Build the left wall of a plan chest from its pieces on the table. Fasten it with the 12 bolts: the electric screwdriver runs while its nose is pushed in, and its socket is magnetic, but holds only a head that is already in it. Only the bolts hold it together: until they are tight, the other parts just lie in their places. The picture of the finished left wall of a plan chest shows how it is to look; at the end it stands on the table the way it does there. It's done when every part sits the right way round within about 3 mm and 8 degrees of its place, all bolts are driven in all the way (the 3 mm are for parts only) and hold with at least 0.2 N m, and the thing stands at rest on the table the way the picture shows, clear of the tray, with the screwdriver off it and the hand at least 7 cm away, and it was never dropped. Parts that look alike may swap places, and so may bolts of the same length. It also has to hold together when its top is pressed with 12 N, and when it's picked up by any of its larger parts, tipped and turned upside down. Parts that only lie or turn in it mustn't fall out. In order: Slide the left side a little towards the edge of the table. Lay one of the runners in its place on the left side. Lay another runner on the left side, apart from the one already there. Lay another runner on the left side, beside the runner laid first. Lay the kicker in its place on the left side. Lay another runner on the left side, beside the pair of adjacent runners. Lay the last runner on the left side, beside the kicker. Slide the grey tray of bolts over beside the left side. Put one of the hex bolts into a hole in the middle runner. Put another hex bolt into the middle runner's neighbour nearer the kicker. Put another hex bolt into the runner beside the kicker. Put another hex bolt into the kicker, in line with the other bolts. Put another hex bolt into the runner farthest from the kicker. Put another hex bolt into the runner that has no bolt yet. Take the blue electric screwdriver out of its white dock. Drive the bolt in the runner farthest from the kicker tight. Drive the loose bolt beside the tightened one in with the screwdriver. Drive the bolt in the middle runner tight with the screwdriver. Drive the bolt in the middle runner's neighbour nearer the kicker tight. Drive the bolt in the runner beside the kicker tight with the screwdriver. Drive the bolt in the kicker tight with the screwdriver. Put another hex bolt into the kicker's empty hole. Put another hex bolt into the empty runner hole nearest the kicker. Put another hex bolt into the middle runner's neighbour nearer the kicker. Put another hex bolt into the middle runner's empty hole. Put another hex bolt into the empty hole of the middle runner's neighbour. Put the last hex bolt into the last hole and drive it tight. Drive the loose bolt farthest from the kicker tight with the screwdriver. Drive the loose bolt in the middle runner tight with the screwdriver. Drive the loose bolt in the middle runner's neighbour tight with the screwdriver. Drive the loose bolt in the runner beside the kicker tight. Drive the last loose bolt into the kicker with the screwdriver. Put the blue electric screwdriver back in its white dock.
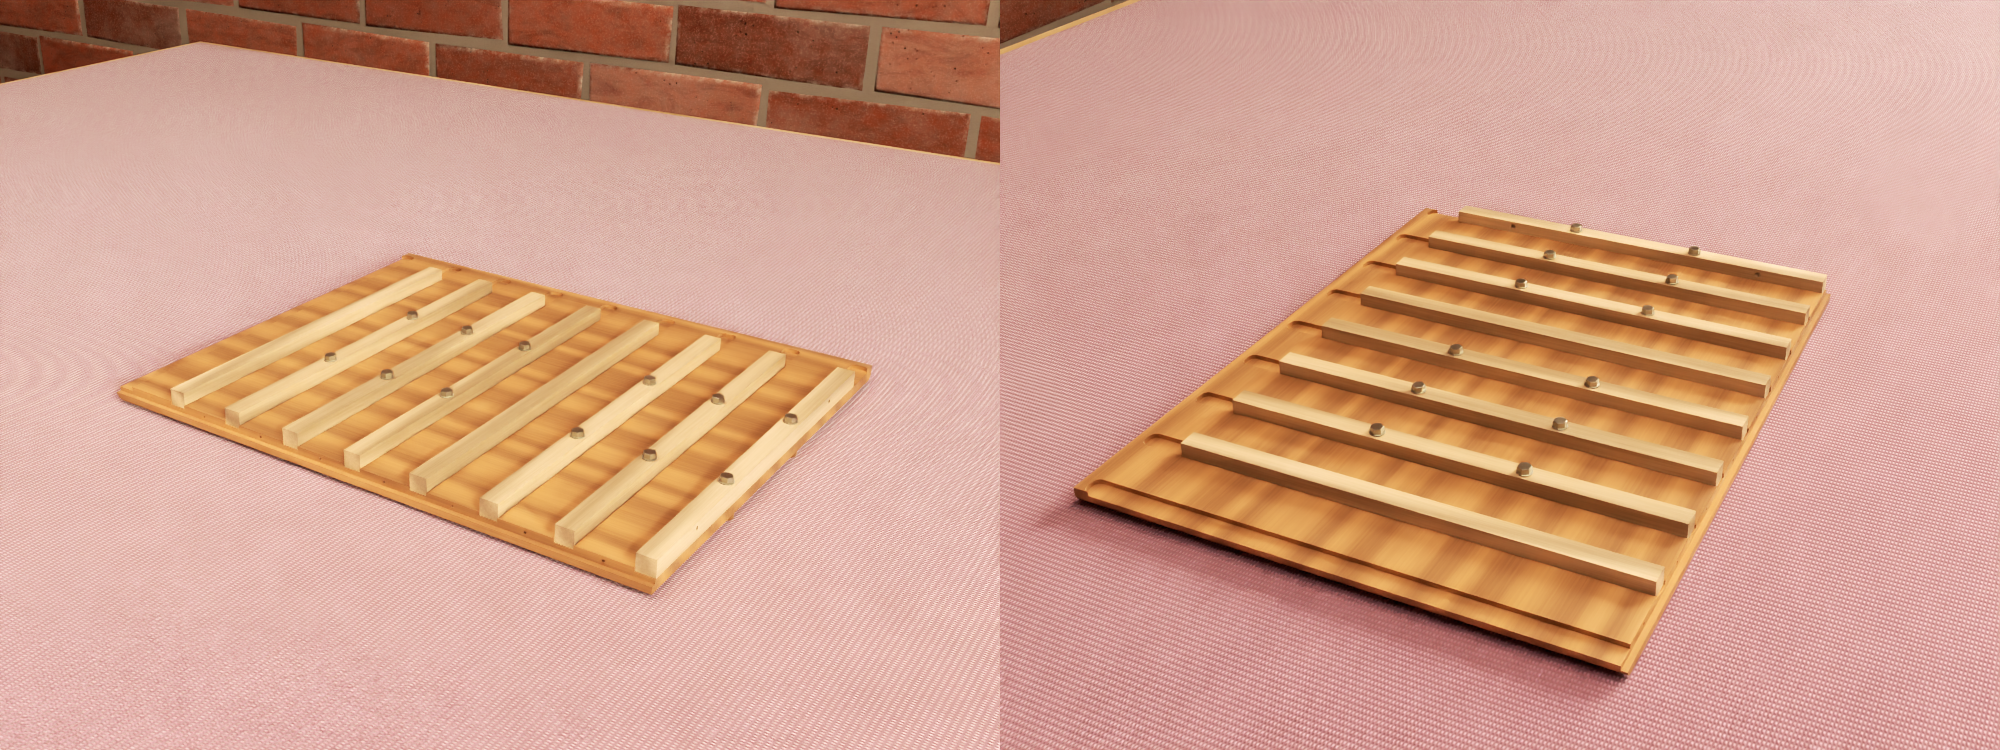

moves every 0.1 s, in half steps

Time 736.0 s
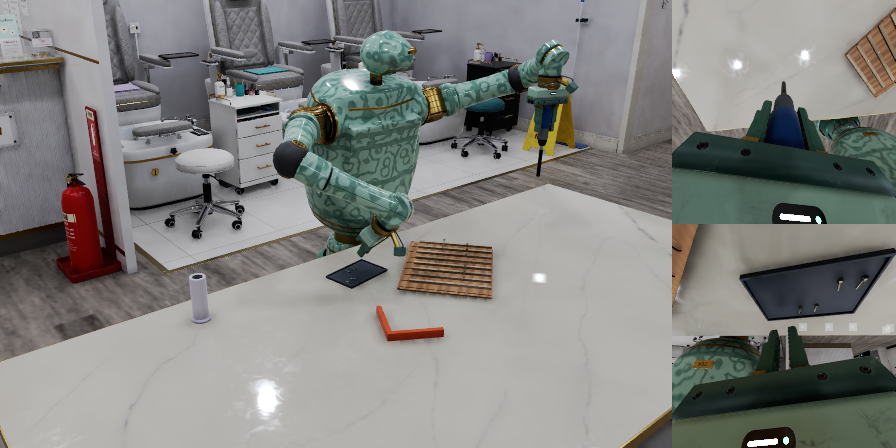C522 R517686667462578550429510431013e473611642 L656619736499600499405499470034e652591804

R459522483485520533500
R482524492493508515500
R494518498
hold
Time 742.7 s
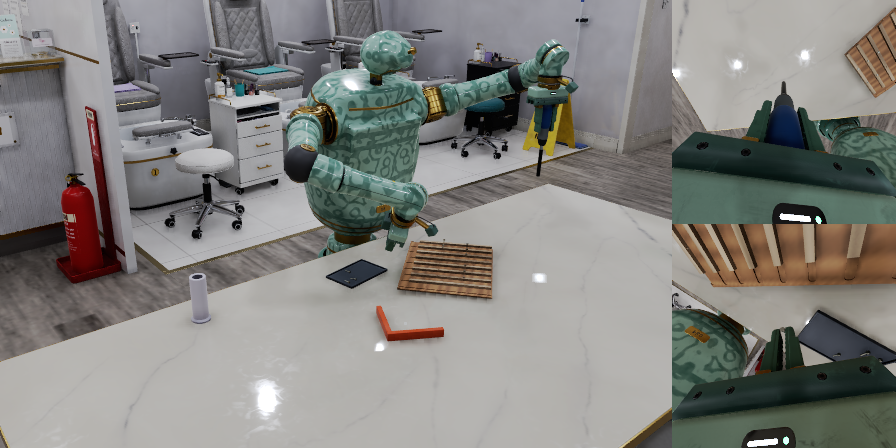C522 R540684673485585551490550414006e480614641 L656619736499600499405499470034e652591804

R591500522514436410500
R592500521507436410500
R594498521501436410500e510530503
R591498522495438410500
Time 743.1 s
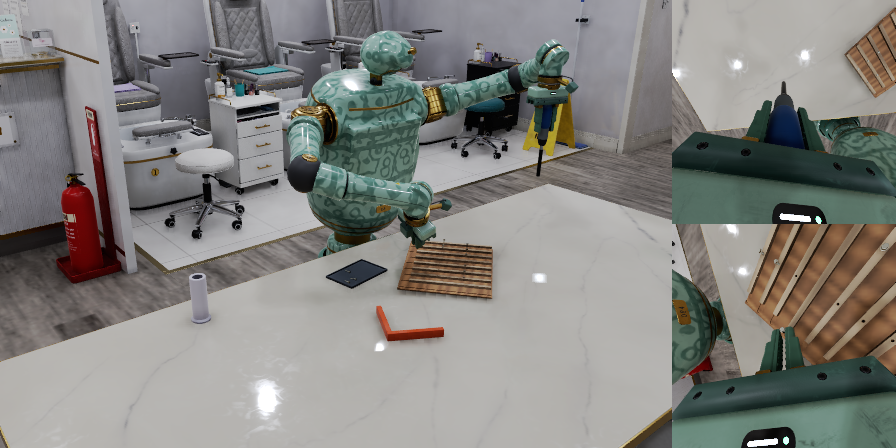C522 R560684678515582555561536429006e482621642 L656619736499600499405499470034e652591804

R586498521489444415500
R575502515487454427500
R549516509490470451500
R522528503495486475500
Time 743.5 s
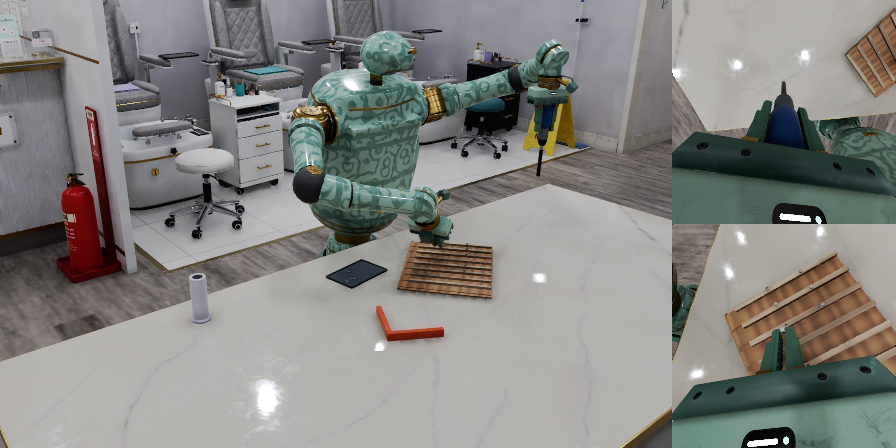C522 R574686681534575556587497451006e485628644 L656619736499600499405499470034e652591804

R506522500
R500510500499500497500
hold
hold
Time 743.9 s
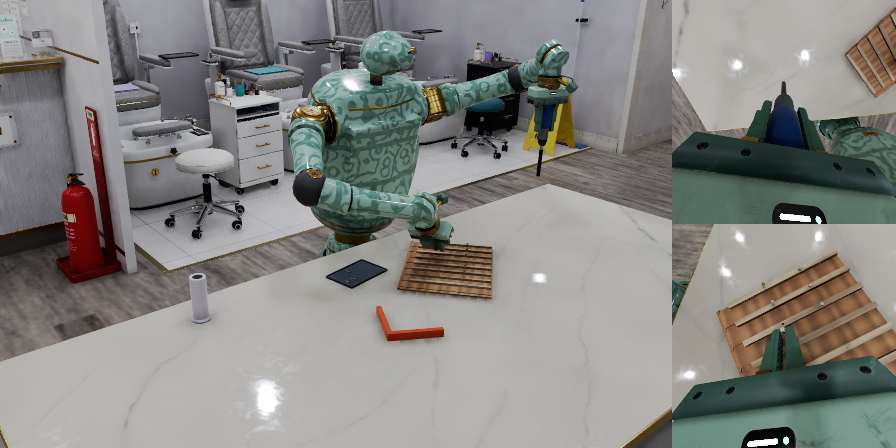C522 R574689681536575556587495451006e485631644 L656619736499600499405499470034e652591804

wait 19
R499500502
R505502512
R508506521501500503500
R507510519501500504500
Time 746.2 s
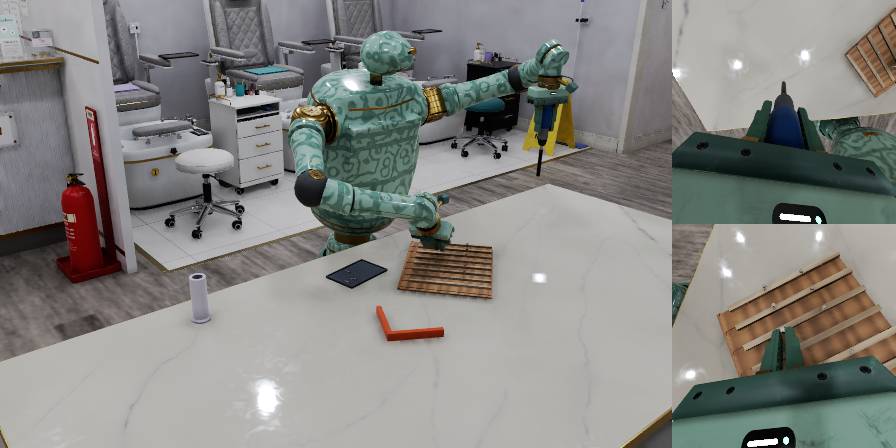C522 R575690683535575557587496452006e486631644 L656619736499600499405499470034e652591804

R505510512501500503500
R502506507
R501502503500500500500
R500502500
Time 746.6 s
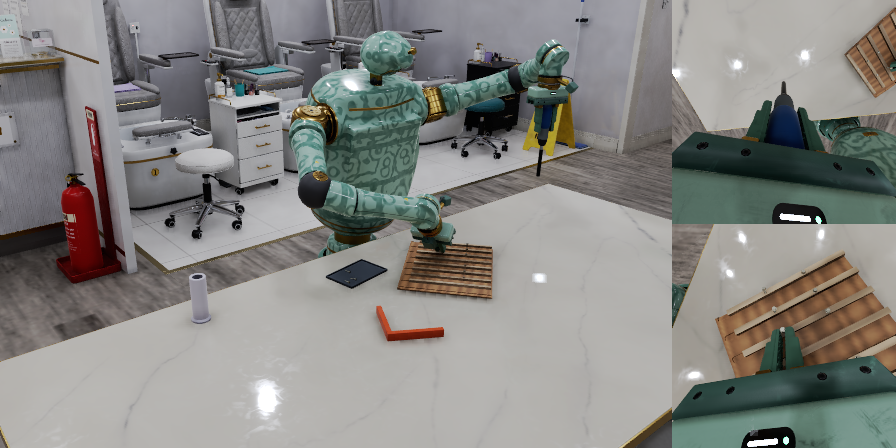C522 R576691685534575557587498452006e488632645 L656619736499600499405499470034e652591804

R500502500
hold
R500500500
R500502500
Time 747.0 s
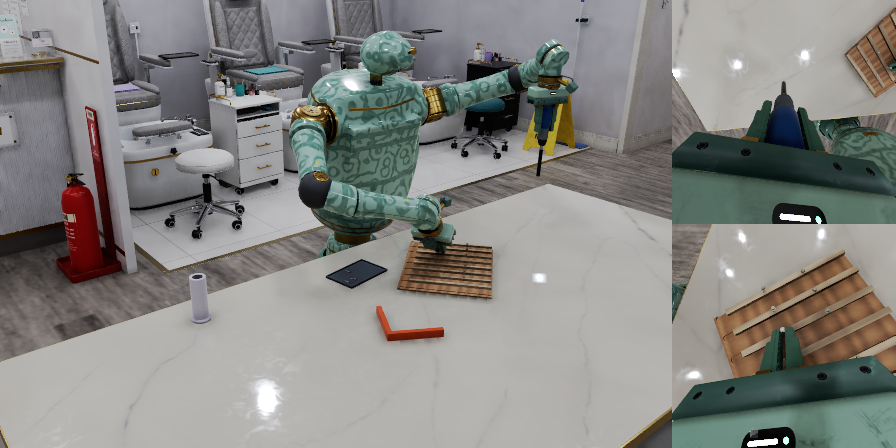C522 R576692685534575557587498452006e488633645 L656619736499600499405499470034e652591804

hold
R500502500
R499502502
R497502501
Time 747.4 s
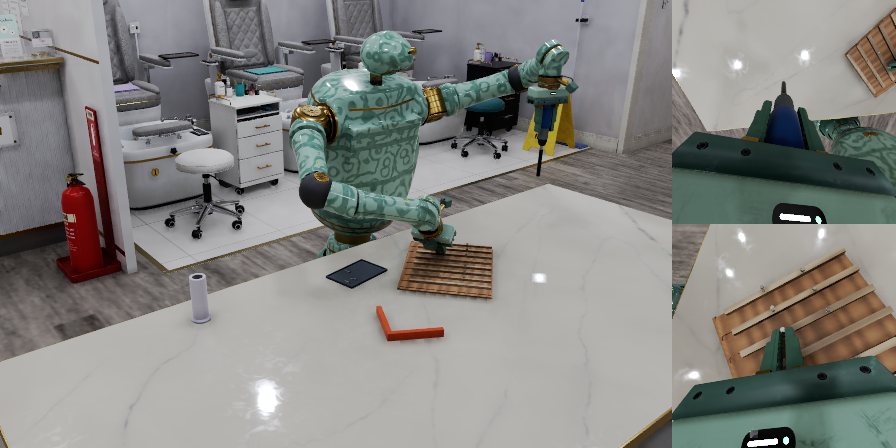C522 R576693685534575557587497451006e489633645 L656619736499600499405499470034e652591804

hold
hold
hold
hold
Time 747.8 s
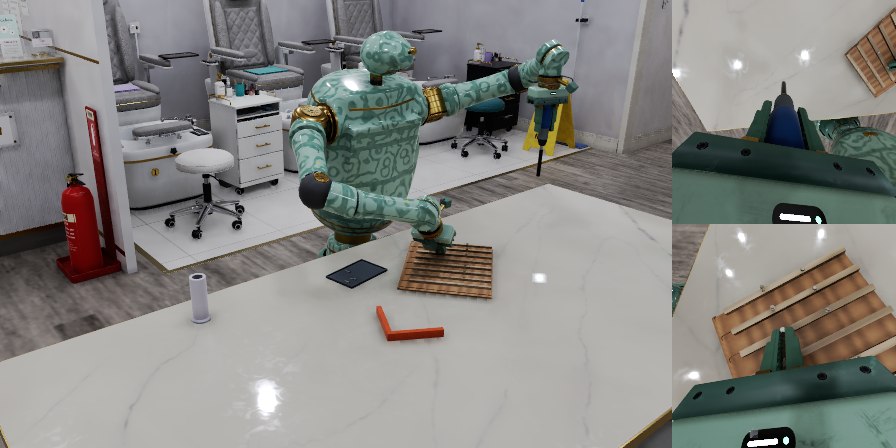C522 R576693685534575557587497451006e488633645 L656619736499600499405499470034e652591804

hold
hold
R497500501
R497502501
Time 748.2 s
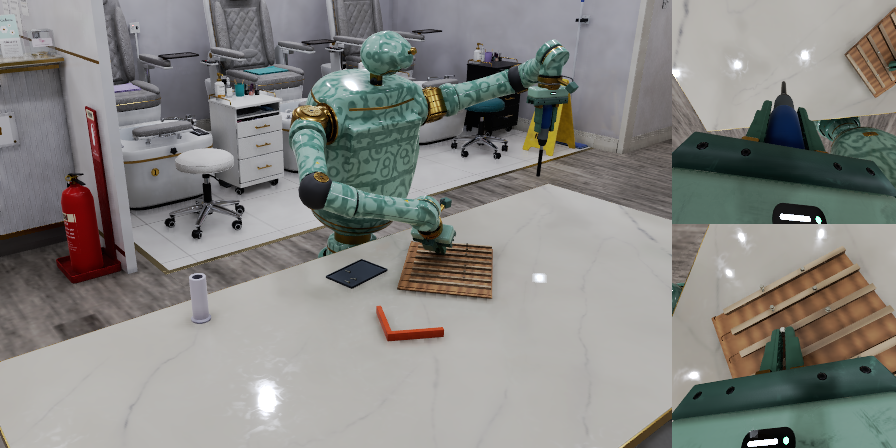C522 R576693685534575557587497451006e488633645 L656619736499600499405499470034e652591804

R500502500
R500502500500500500514
R500500500500500500507
hold
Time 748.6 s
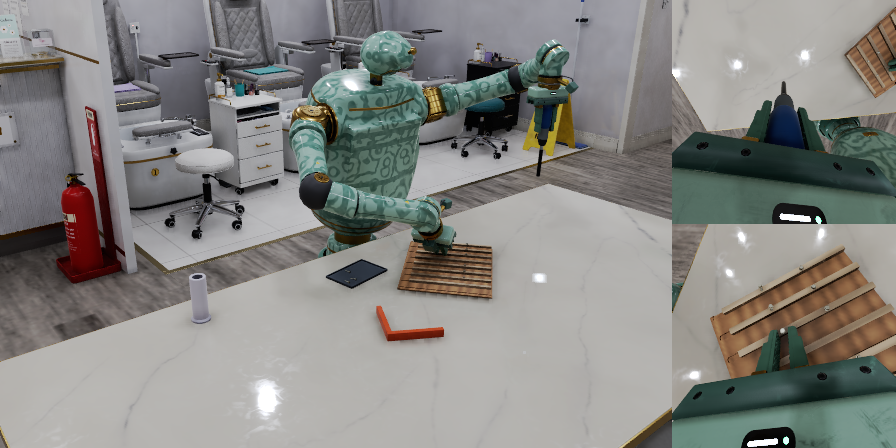C522 R576693684534575557587498451013e489633645 L656619736499600499405499470034e652591804

hold
R499498502
R499494502
R500488500
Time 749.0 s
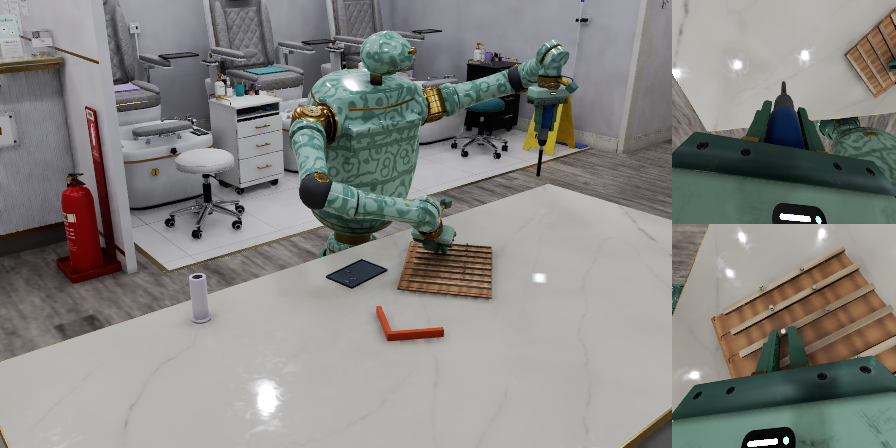C522 R576693685534575557587498452013e489633645 L656619736499600499405499470034e652591804

R501474498
R495468496501502504500
R476480488502512520500
R452494479505522537500
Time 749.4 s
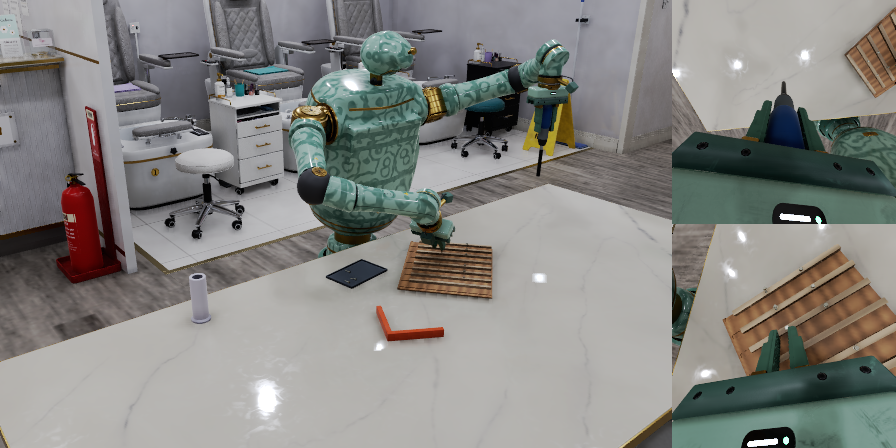C522 R573688683529577556584507446013e488630644 L656619736499600499405499470034e652591804

R430500463507536559500
R413502452506546573500
R404500447500552580500
R402500446496554580500
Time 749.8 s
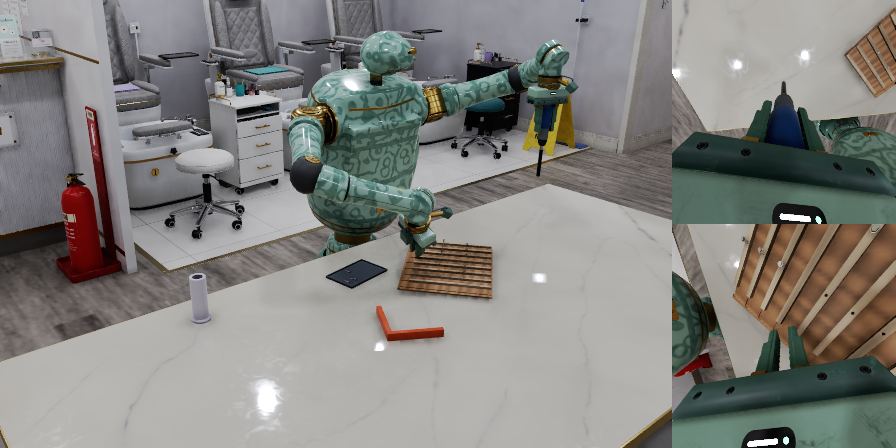C522 R554688672505585552545544423013e483621642 L656619736499600499405499470034e652591804

R404498447491554581500e495454494
R404494447485554581500
R405490443479556579500
R403490442473554578500
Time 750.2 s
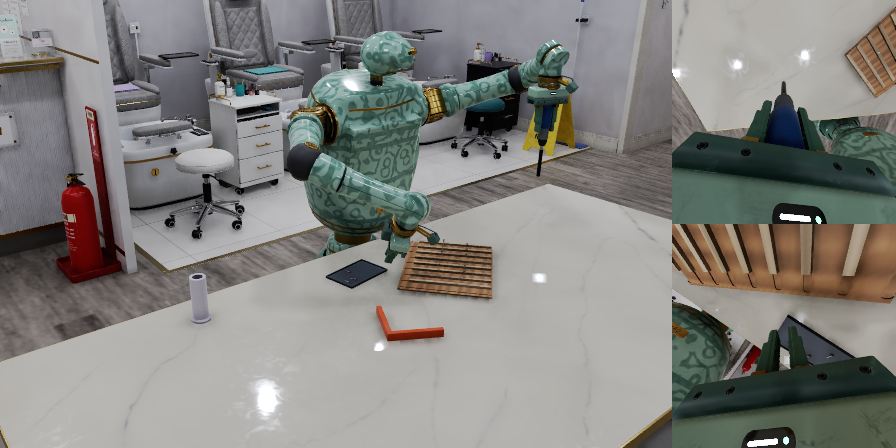C522 R534687660475585546481543412013e482613641 L656619736499600499405499470034e652591804

R402492444468552576500
R409498448466546569500
R427508460470536556500
R450516472477524539500
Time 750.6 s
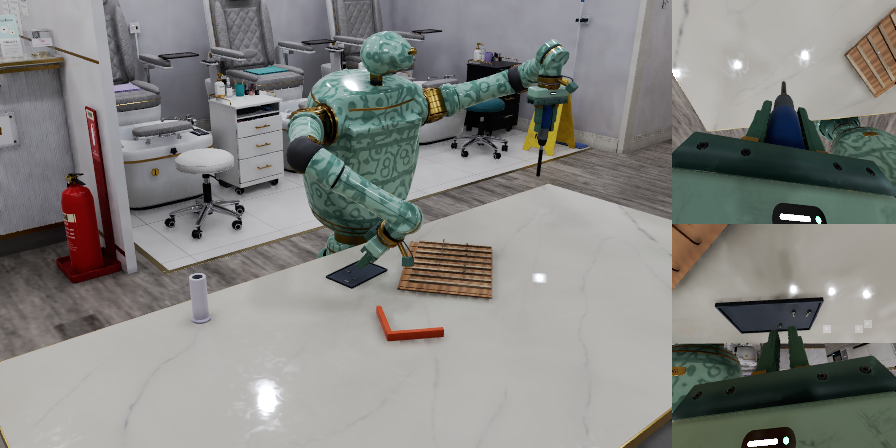C522 R516688650451578540442506419013e482608641 L656619736499600499405499470034e652591804

R473520487487512521500
R488518498
R496510501499500502500
hold
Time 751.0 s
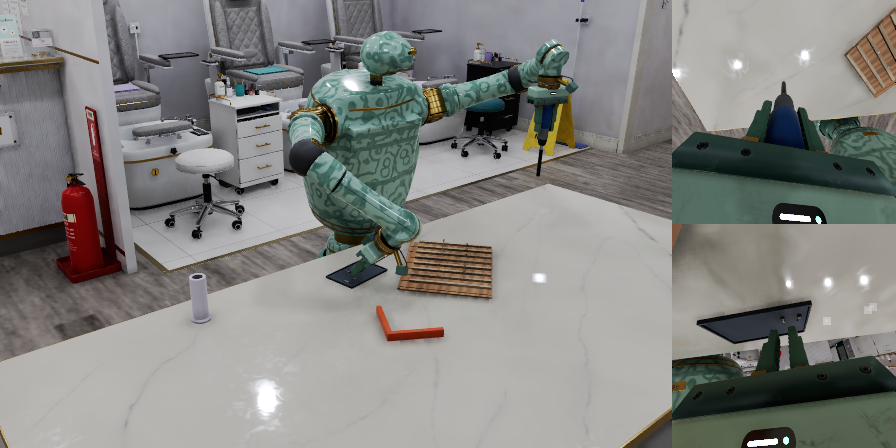C522 R514691649448576539439499421013e483610641 L656619736499600499405499470034e652591804

hold
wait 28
R496504501500498500500
R490512505500492500500
R487518507500490500500
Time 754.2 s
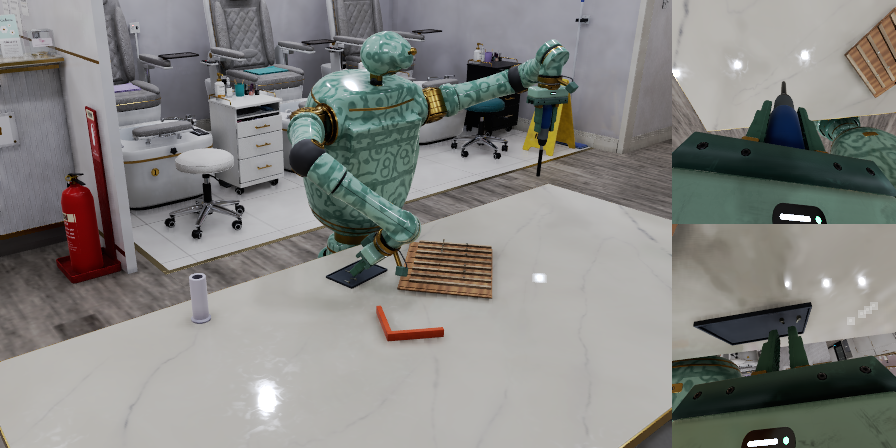C522 R513692650447576538441499419013e484611641 L656619736499600499405499470034e652591804

R490520505500494500500
R492518506500496500500
R497510503
R499504502
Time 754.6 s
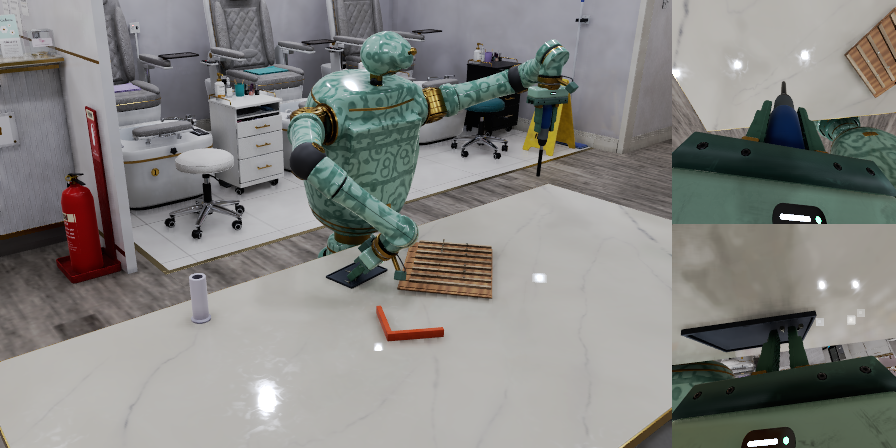C522 R512696651445576536444499417013e484612641 L656619736499600499405499470034e652591804

hold
hold
R497500501500500500487
hold
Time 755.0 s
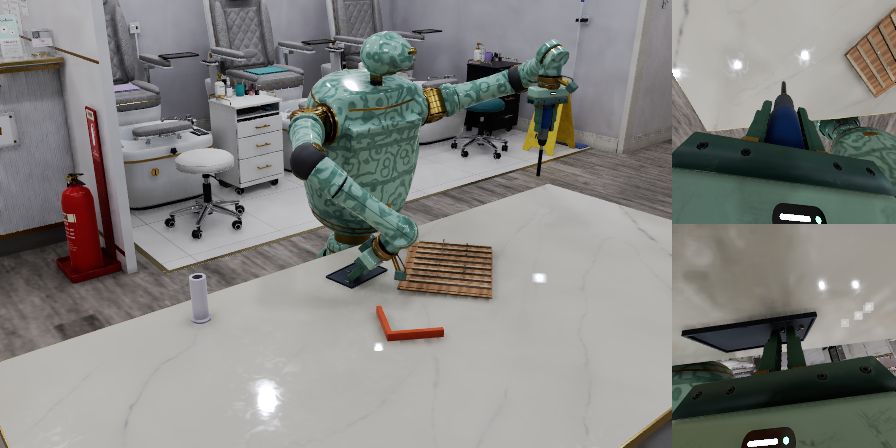C522 R512696651445576536444499417006e484613641 L656619736499600499405499470034e652591804

hold
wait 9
R500496500
R502490501
R501478503
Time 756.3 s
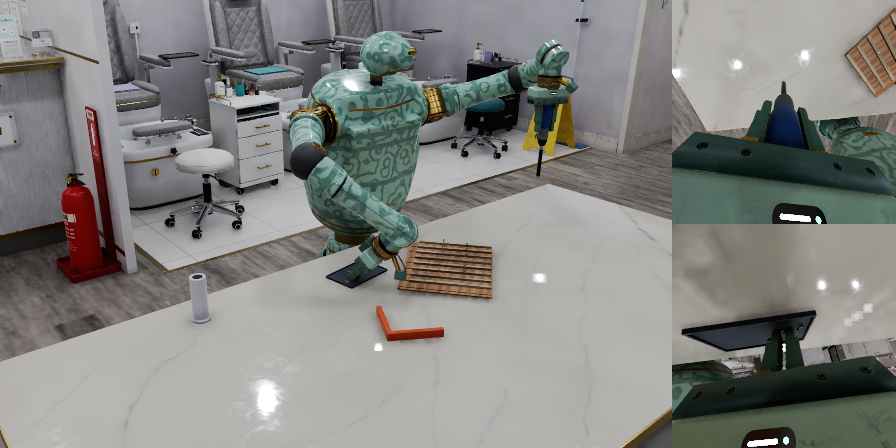C522 R512695651445576536444499417006e484612641 L656619736499600499405499470034e652591804

R503470503
R511464504501500498500
R522462505504496495500
R546462508512486481500
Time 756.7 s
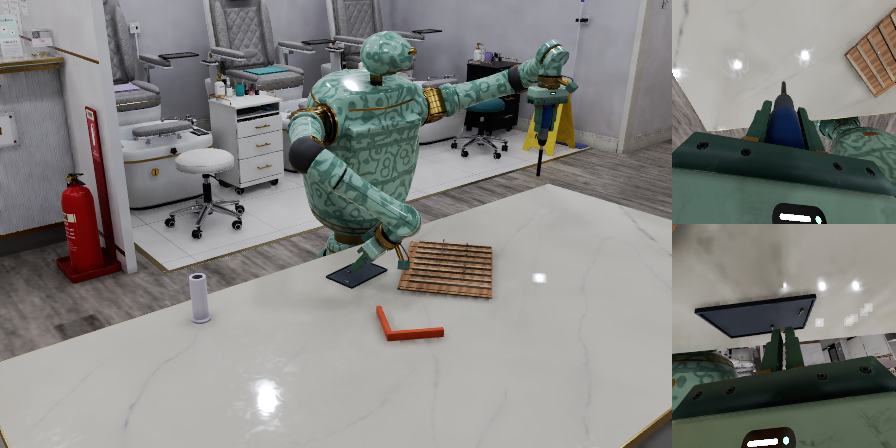C522 R514688651446576536445501416006e483608641 L656619736499600499405499470034e652591804

R567466515524476464500
R576482518532464445500
R580496519534454431500
R584502518532448424500
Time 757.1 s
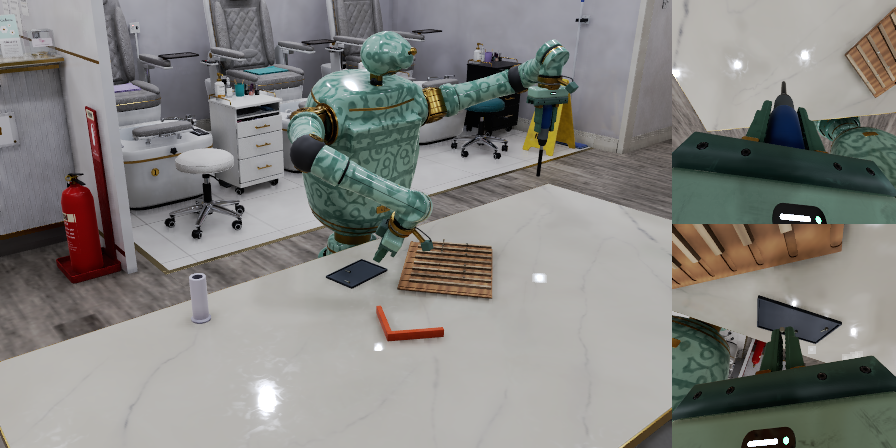C522 R531684655467584542476536410006e484608641 L656619736499600499405499470034e652591804

R588502519528444419500
R590500522523442415500
R589498524517442413500
R590498520511444413500
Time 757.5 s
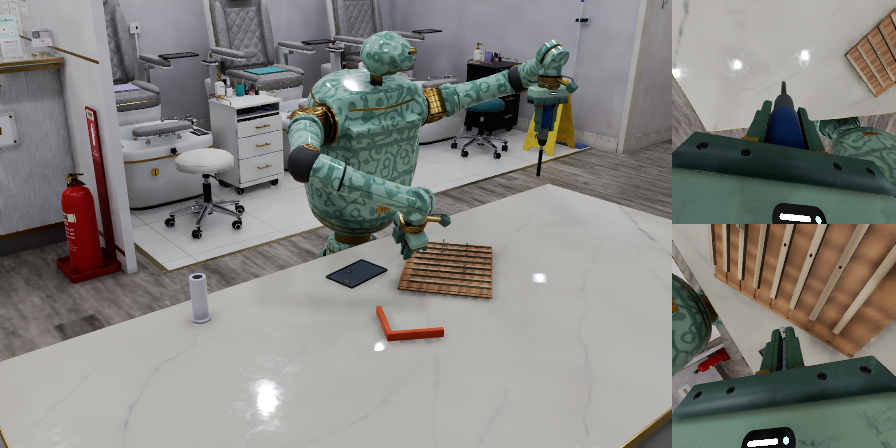C522 R550684659500587550542545421006e482615641 L656619736499600499405499470034e652591804

R588498515504446413500
R582500513497450417500
R570504511494458425500
R546516508495472448500
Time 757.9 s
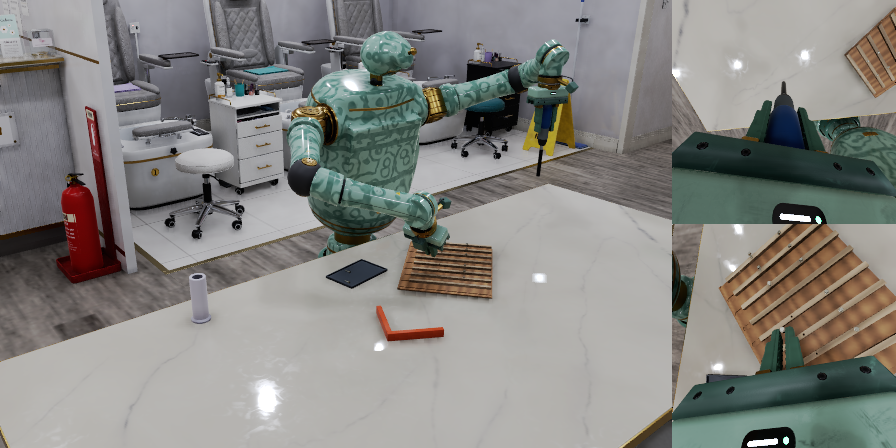C522 R568684662530578556584506447006e482624642 L656619736499600499405499470034e652591804

R522528505496488474500
R507524504
R501512503
R499502502501500498500
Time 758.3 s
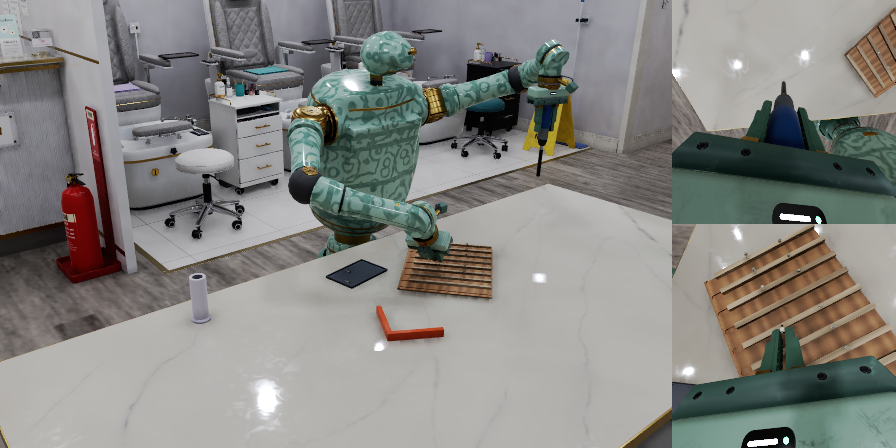C522 R571689663536575556587495451006e482629643 L656619736499600499405499470034e652591804

hold
hold
hold
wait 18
R502504507499500502500
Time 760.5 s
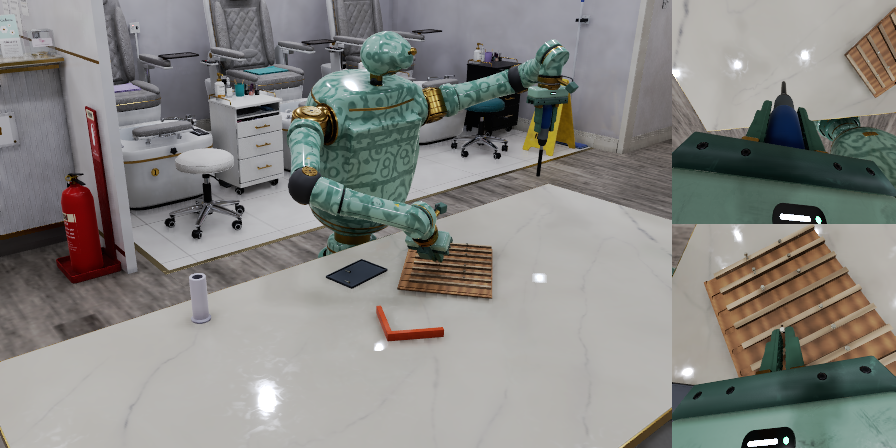C522 R571689663536574556587495451006e482629643 L656619736499600499405499470034e652591804

R507510517501500504500
R509512518501498504500
R507512513e515498500
R500508506
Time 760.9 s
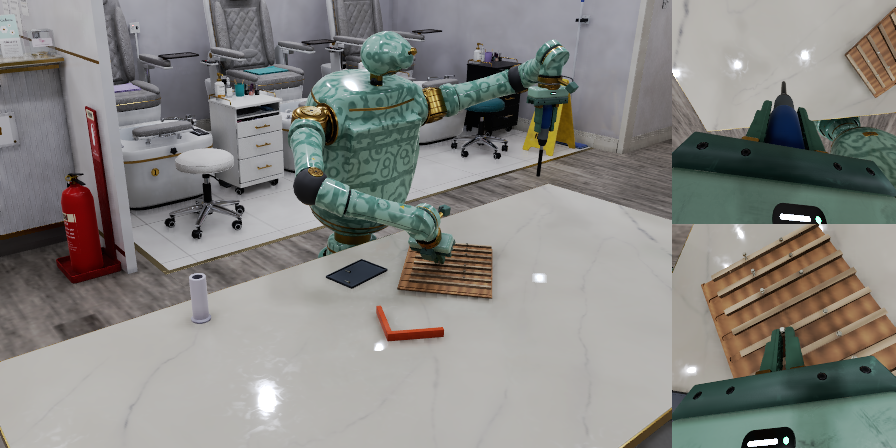C522 R572692666534575557588497452006e485630644 L656619736499600499405499470034e652591804

R497504501
R497502501
R499502502
hold
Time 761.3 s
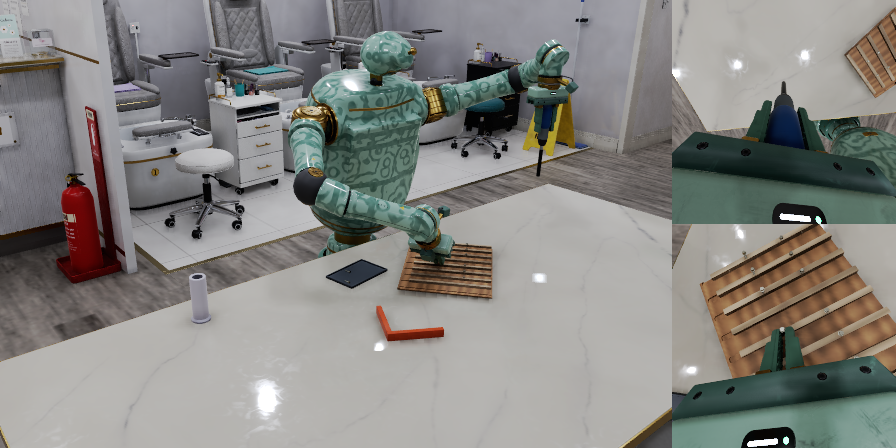C522 R572692666534575557588497452006e485630644 L656619736499600499405499470034e652591804

R497500501
R497500501
R499502502
hold
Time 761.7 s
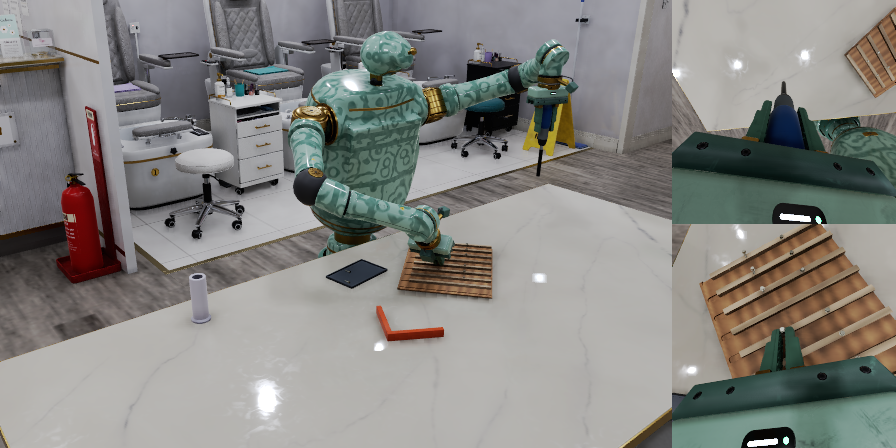C522 R572693666534575557588497452006e485630644 L656619736499600499405499470034e652591804

R498502499
hold
hold
hold
